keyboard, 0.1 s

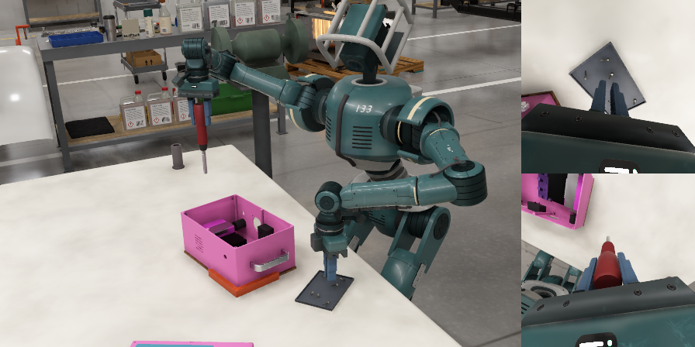R -198 506 1679, 0 100 -2, -94 0 35, 34. L 133 794 1281, 0 100 0, 24 0 -97, 10. Base. Camera 833, -2 38 93, 100 5 0

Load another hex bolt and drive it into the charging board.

R> x34 L> f2 e1
